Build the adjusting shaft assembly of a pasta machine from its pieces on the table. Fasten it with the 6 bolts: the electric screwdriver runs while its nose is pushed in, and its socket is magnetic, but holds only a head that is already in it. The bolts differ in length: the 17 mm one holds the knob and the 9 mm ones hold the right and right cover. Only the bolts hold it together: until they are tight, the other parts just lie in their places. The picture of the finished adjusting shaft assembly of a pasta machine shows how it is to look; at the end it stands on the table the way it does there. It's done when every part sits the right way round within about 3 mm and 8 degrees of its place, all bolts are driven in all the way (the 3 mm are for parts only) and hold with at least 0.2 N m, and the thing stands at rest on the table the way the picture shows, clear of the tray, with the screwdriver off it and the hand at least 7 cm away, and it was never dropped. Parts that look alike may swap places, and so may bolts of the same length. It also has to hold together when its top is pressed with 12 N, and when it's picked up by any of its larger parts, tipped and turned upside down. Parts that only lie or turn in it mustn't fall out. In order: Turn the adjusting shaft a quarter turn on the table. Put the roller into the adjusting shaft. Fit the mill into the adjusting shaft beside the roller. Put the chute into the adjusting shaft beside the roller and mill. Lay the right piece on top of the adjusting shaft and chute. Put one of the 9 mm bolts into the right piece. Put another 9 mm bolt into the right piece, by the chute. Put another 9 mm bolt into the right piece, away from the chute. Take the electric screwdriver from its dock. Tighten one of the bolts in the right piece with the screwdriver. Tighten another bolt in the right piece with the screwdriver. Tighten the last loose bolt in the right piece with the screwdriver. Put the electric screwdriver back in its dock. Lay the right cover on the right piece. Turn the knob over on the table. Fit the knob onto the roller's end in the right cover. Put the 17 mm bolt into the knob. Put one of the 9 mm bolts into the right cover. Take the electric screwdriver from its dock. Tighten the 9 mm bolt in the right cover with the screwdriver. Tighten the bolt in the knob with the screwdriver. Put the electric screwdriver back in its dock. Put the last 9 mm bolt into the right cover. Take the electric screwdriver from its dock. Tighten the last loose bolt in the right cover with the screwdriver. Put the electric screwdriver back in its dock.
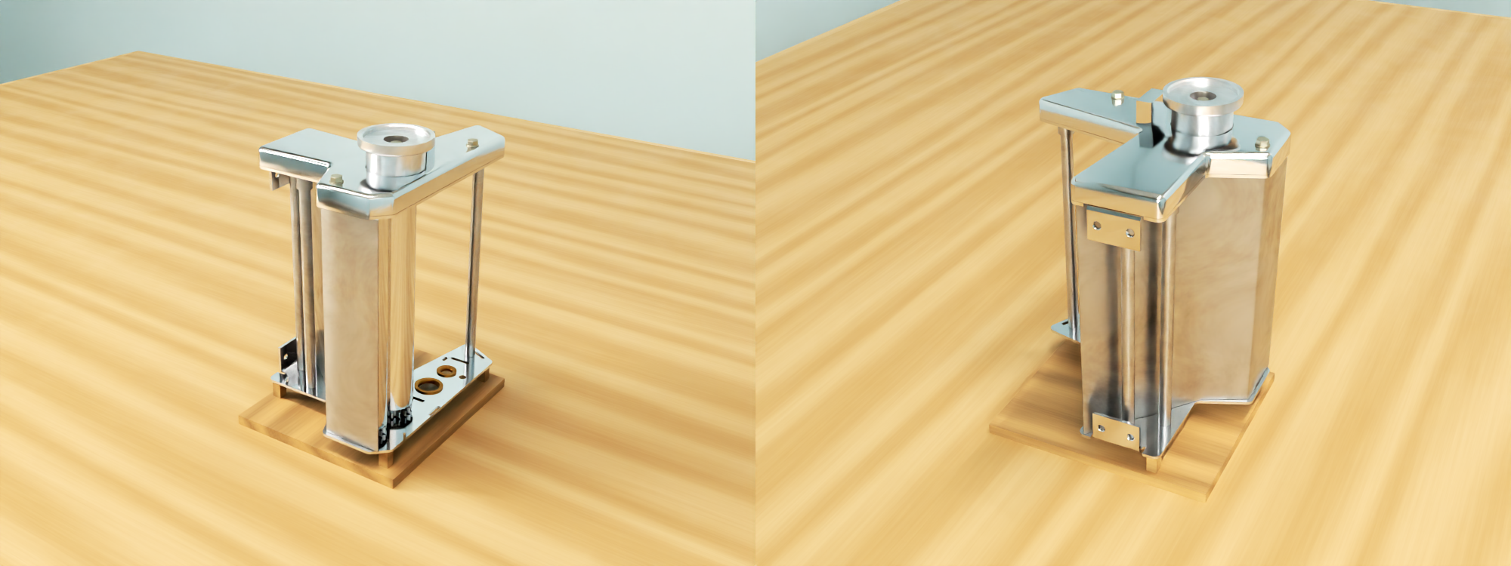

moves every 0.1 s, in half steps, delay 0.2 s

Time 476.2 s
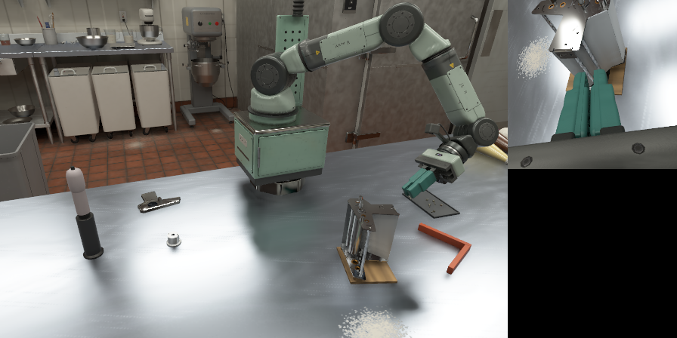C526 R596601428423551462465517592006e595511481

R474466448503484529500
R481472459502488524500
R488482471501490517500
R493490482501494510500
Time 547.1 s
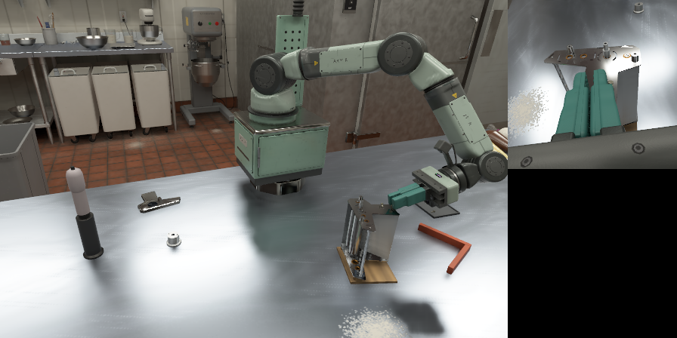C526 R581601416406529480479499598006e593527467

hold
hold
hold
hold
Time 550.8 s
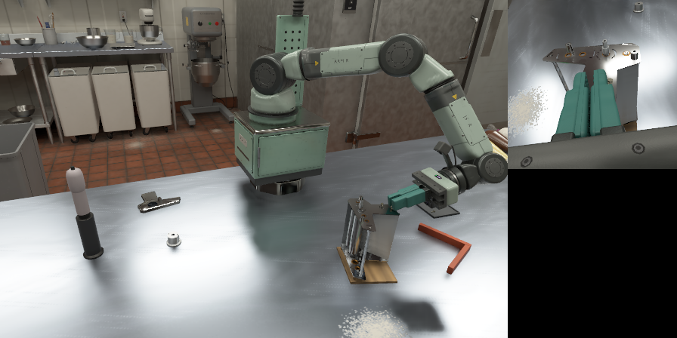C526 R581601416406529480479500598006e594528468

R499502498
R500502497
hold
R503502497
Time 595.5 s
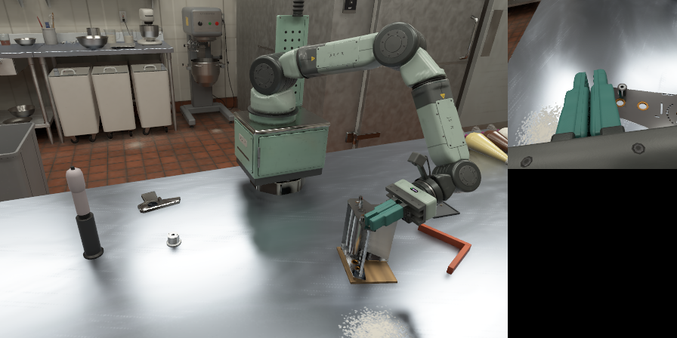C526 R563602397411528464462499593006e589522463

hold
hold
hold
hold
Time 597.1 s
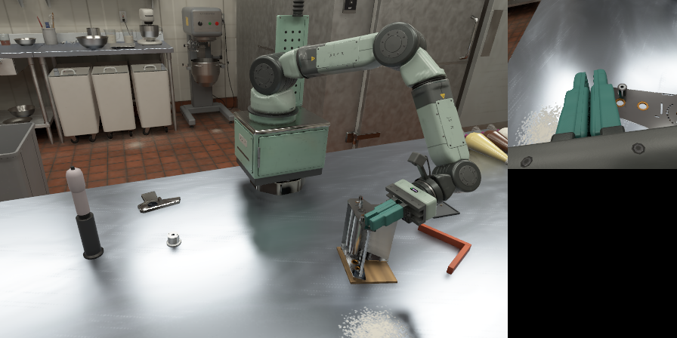C526 R563602397411528464462499593006e589522463

hold
hold
hold
hold
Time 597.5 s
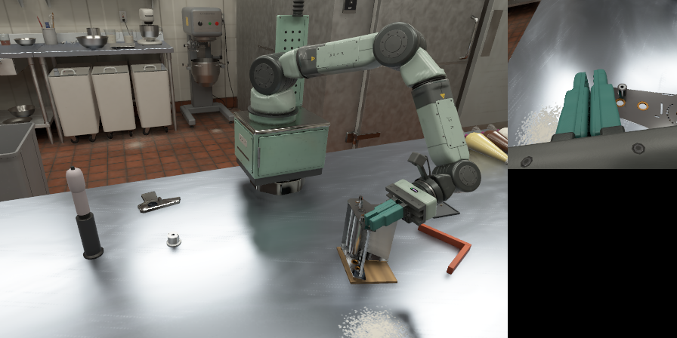C526 R563602397411528464462499593006e589522463

hold
hold
hold
hold
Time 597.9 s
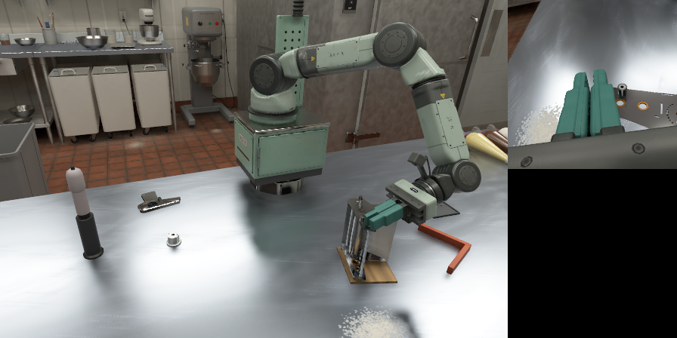C526 R563602397411528464462499593006e589522463

hold
hold
hold
hold
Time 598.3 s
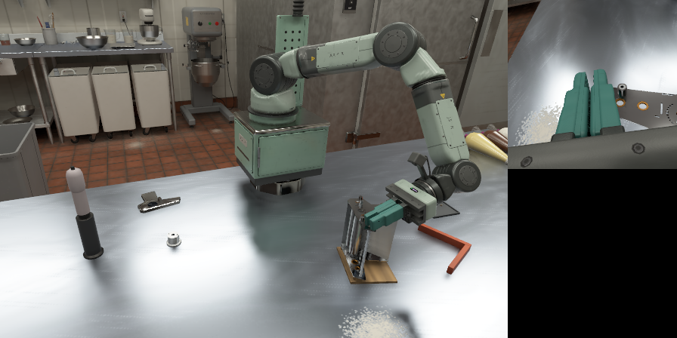C526 R563602397411528464462499593006e589522463

R500500500499500498514
R500500500499500498505
hold
hold
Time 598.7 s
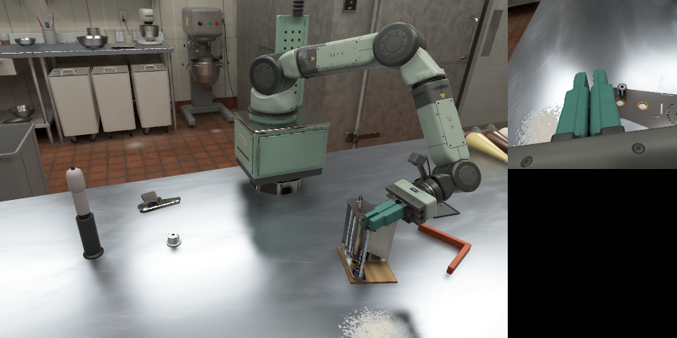C526 R563602397411528464462499593006e589522463

hold
R500496500
R500492500
R499482498
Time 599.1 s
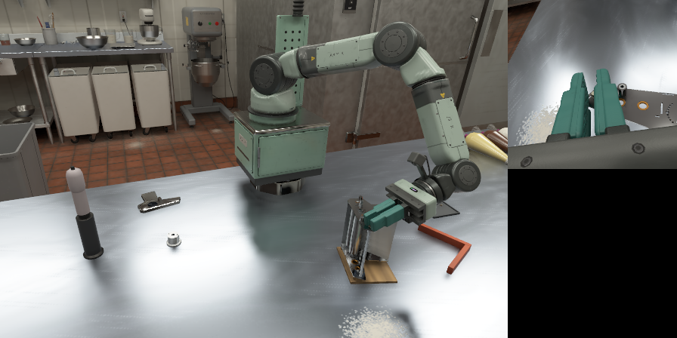C526 R563602397411529464462500593011e589522463

R500476497
R502472499
R500470500
R498474501
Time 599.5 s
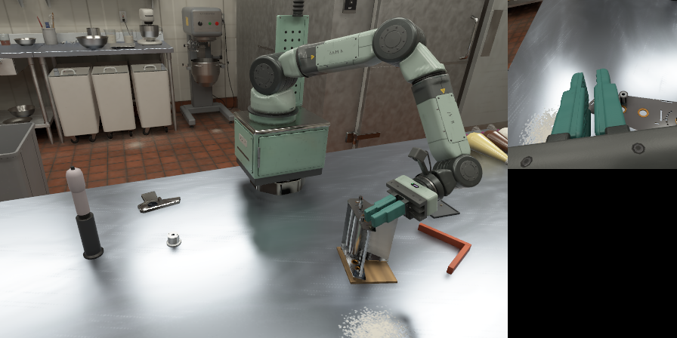C526 R563598396411529464462500593011e588519463

R500480500
hold
hold
hold
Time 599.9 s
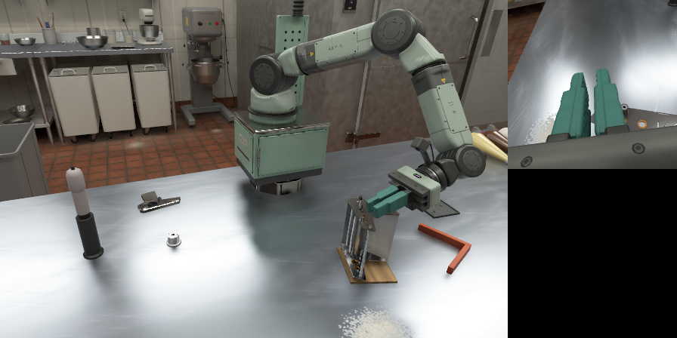C526 R563593396411529464462500593011e587515465

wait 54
R498498501
R496498501502500499540
R485496497503504497540
R468494493503508495540
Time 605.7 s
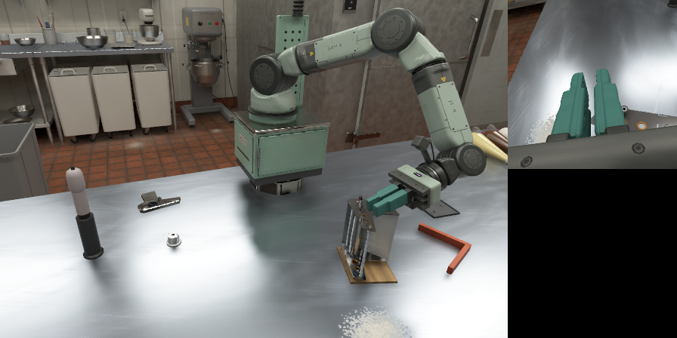C526 R563593397411529464462500593011e587515465

R446492488502514490530
R426490484504520486500
R413490484506524482500
R407490487507526481500
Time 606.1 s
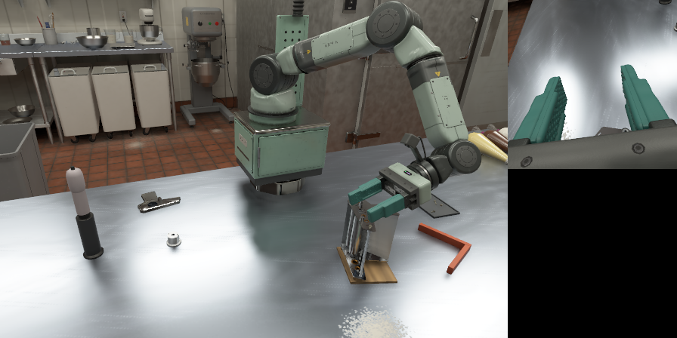C526 R554591395411534472470499595056e583512462

R407490490504526480500
R406492491504524480500
R401492492504524480500
R404492492504522480500
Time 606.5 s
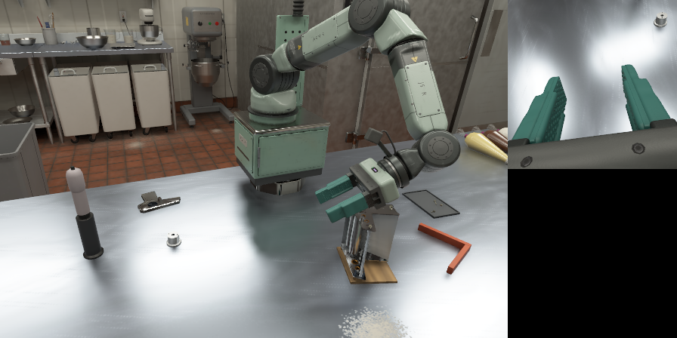C526 R534589392413548490488498599056e570504454

R403490493502522480500
R405490499502522480500
R406488501502522480500
R405488502500522482500
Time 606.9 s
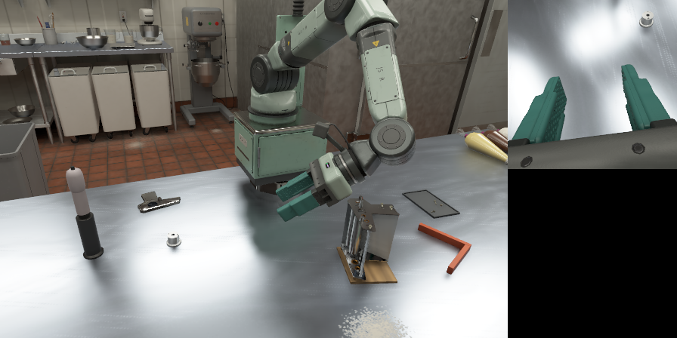C526 R513587391420560506504496600056e555498448

R407492505499520480500
R406492506497518481500
R406492509497518481500
R408492512497518481500
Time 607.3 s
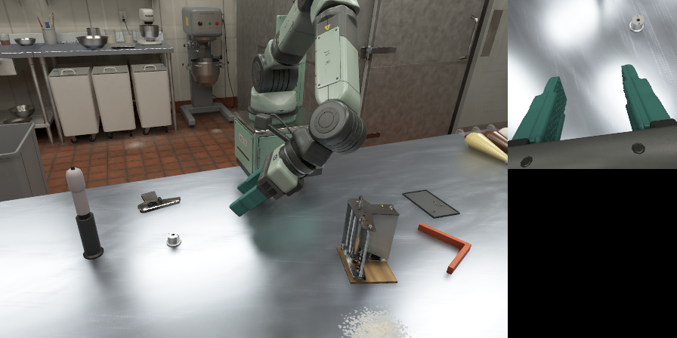C526 R493585392432571518520495598056e539493445

R404492513496518483500
R405494515496518483500
R409492517493516482500
R406490519491516484500
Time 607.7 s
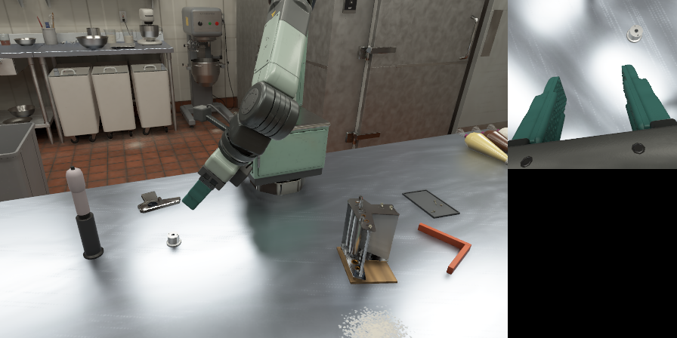C526 R473584394445580524532493595056e523490445

R407492521491516484500
R407494524491516484500
R407492526491516484500
R410492529490514485500
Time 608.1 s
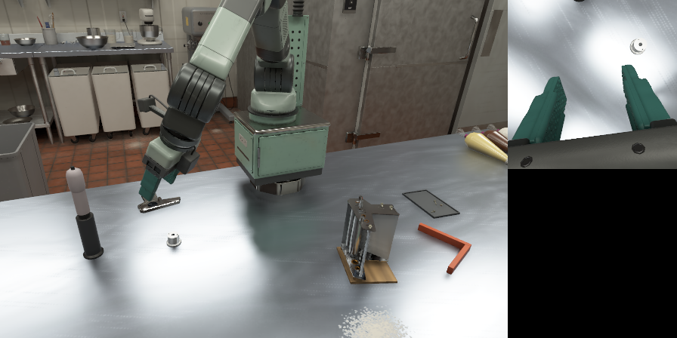C526 R452582398459588525543494590056e507489447

R414492531490514485500
R411492534488514486500
R412494535488514486500
R413496540486514486500
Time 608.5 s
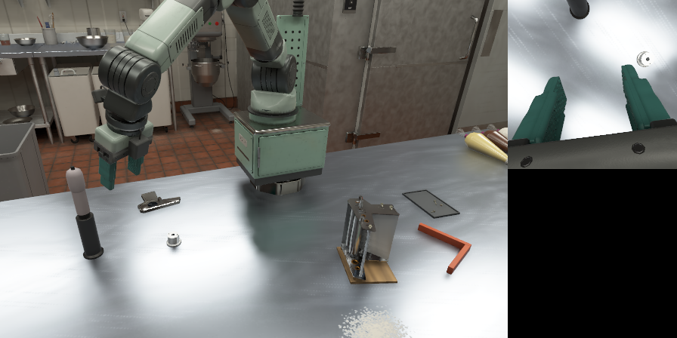C526 R433580405473594522552495585056e492489452

R413496543486514486500
R419494540487512488500
R430494535489510491500
R444496529489508493500
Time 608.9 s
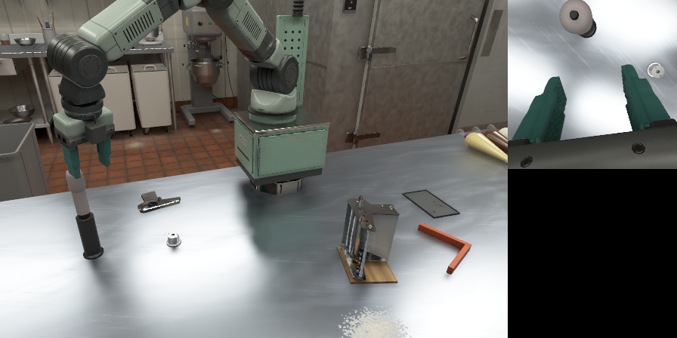C526 R415580413484598515560497580056e477490458

R466498516493506495500
R481498508496504498500
R493498504
hold
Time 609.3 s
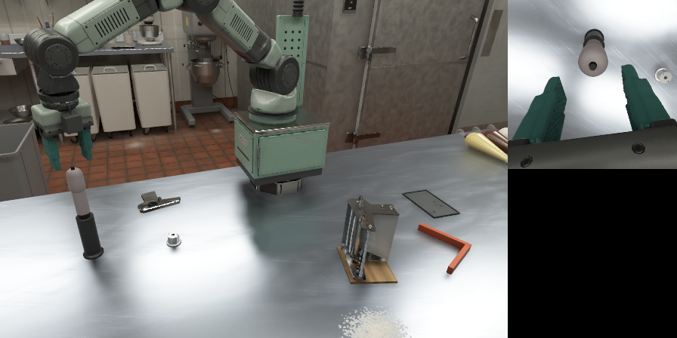C526 R404579418490599510564499576056e468493463

hold
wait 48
R500508500
R500516503
R500526506
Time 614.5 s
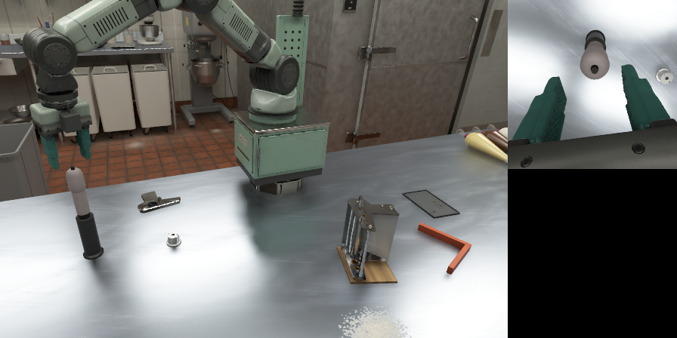C526 R404578419490599509565500576056e467492464

R497534505
R495542507
R495544507498500501500
R497542505
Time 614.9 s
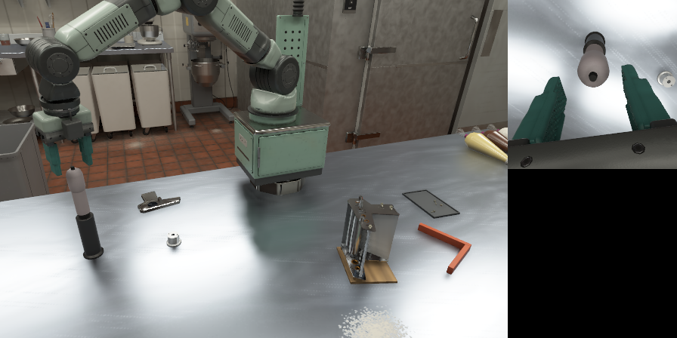C526 R403584420490599509565499576056e466494463

R497538503
R496534501
R496528501
R497522503
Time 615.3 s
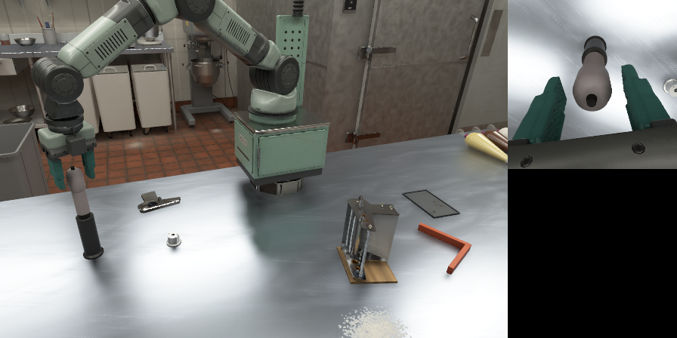C526 R402593421489599509565500576056e464497462

R500516503
R500510500
hold
hold
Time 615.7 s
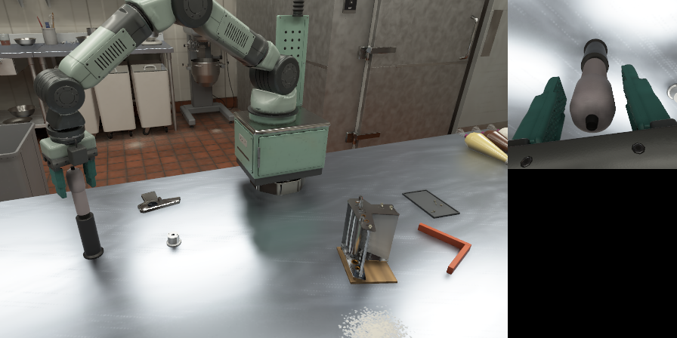C526 R402598421489599509565500576056e463500462

R500500500499500498460
R500500500499500498460
R500500500500500500460
R500500500500500500460
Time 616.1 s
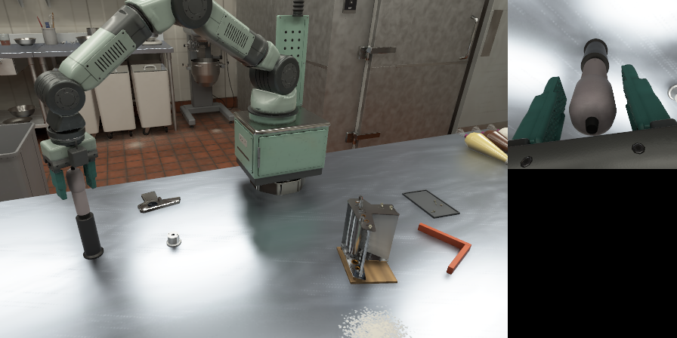C526 R402598421490599508564500576056e463500462

R500500500500500500463
hold
hold
hold
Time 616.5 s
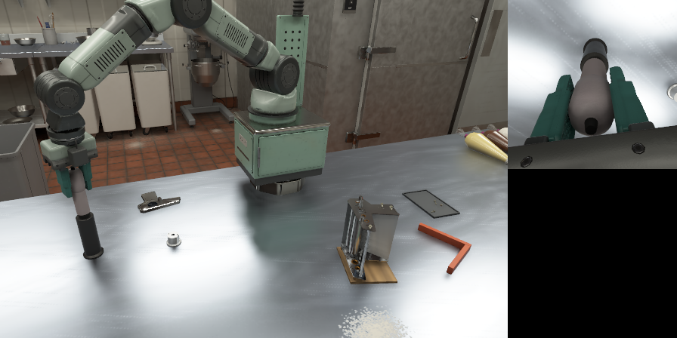C526 R402598421490599508564500577035e463500462

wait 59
R500498500
R500492500
R500484500
R500468500
R500452500
R500434500
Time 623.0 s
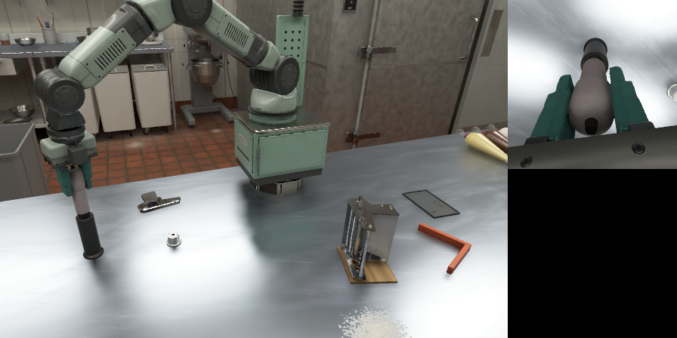C526 R402597421490599508564500576035e463499462

R500422497
R502418496
R506418495
R518428490502498499500
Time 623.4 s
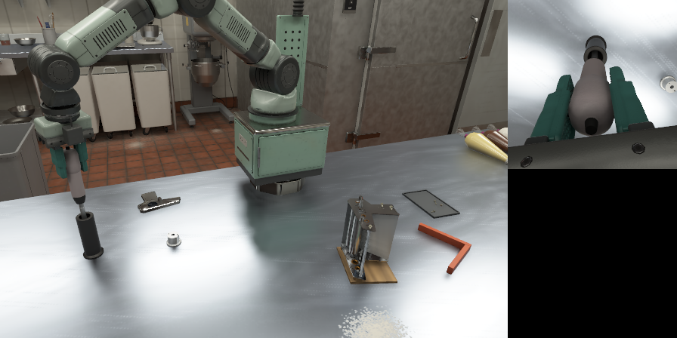C526 R402584421490599508564500576035e466494465

R532438486503496500500
R553454479504494499500
R570470475506492498500
R585478467505488496500
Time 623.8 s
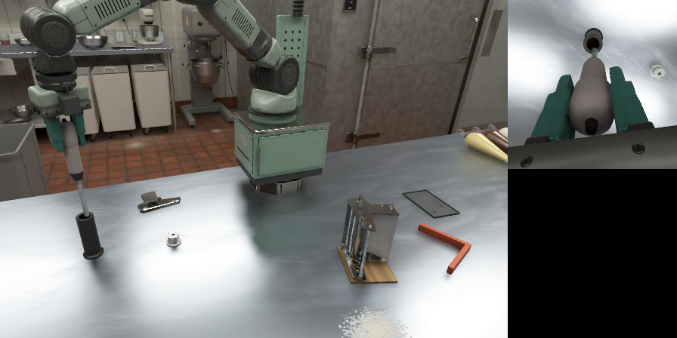C526 R406569419490599509563500577035e470488466

R589484469505488496500
R593486468504490499500e555476490
R593486471504490499500
R596486471504488499500
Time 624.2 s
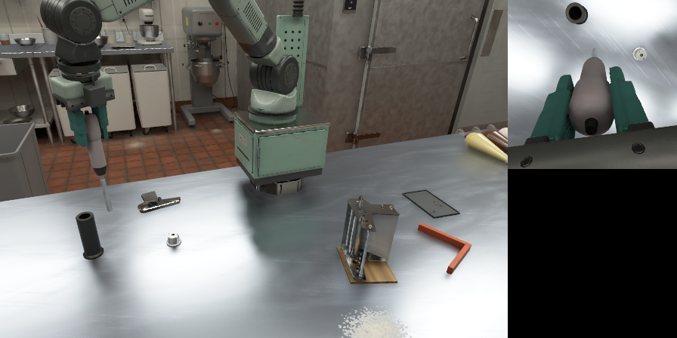C526 R423564413491599512557495582035e479482465

R598486470504488499500
R596486474503488497500
R593488479503490497500
R594490481502490499500
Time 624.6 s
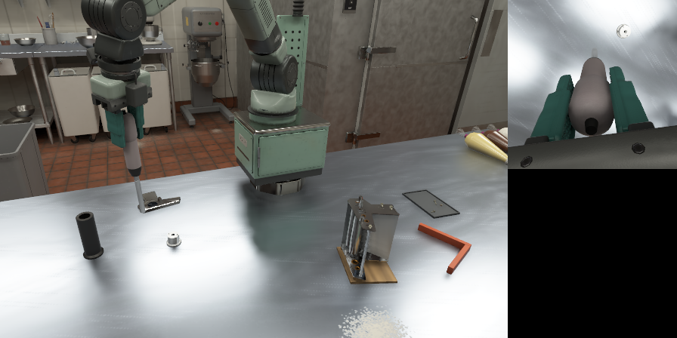C526 R444561406490598514550493586035e491478464

R595490479502488499500
R596488484502488499500
R595488488503488500500
R599488487502488499500
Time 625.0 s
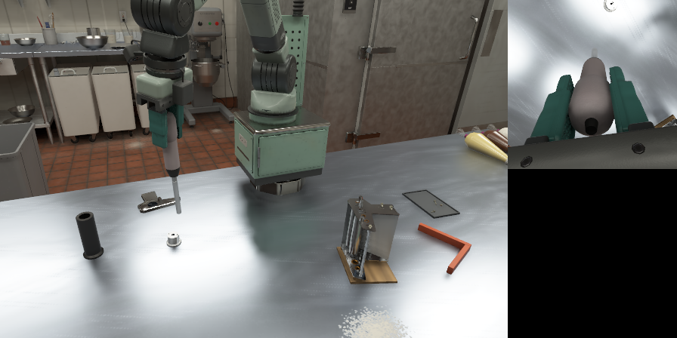C526 R464559402490598515542491590035e499474465

R599490484500488500500
R599490484500488500500
R601490486500486500500
R600492488499486498500
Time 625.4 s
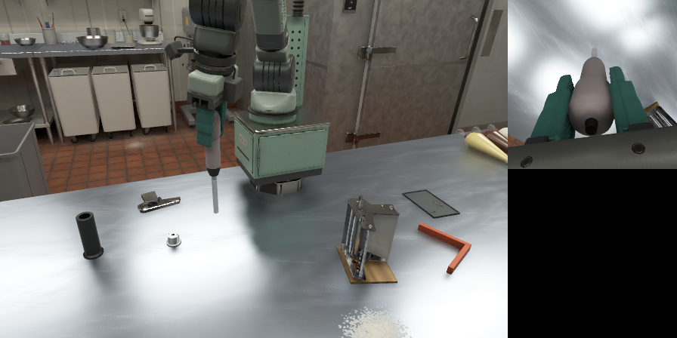C526 R485557399488598515534490593035e508472466

R602492490499488498500
R600490491497488500500
R597488491497486500500
R597490494497486500500
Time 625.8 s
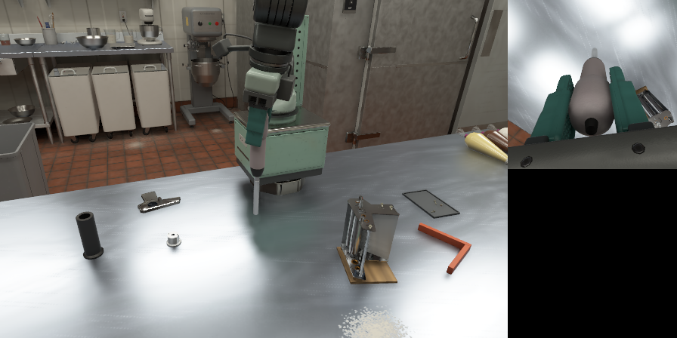C526 R507555396487598513525491596035e515471466

R601492496497488500500
R601494501497488500500
R600494504496486498500
R599496505496486498500
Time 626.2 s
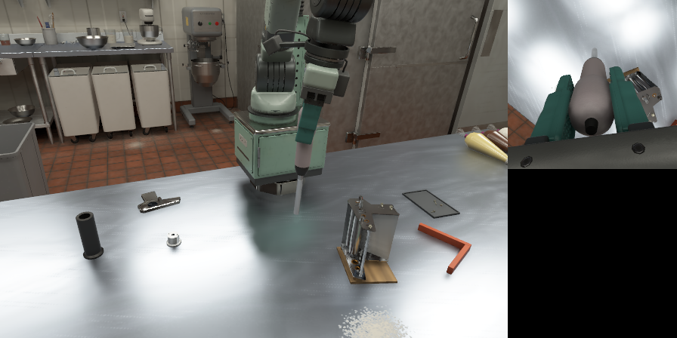C526 R528553395486599509516493599035e522471467

R599496505494488500500
R592498506494488500500
R587500507496488498500
R568506506496490498500
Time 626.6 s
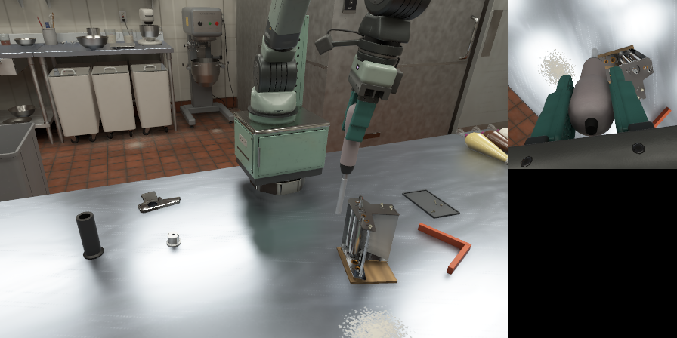C526 R550553396485599505506496600035e530472467

R551514504
R529516504499496498500
R514516501
R504512499
